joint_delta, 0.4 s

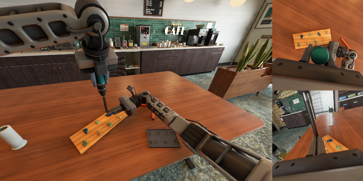R joints 51 10 -40 56 -60 84 -84, 485 50 120, -34 94 -9, 94 34 0, 3. L joints 114 19 -86 91 -92 102 -89, 483 60 287, 39 14 -91, 34 -94 0, 33. Torso joints 309. Base. Head -10 31. Camera 129 -16 446, 85 -15 -51, -18 -98 0

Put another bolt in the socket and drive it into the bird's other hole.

R498497502493503502494504 L497501498502499498501490 B500500500
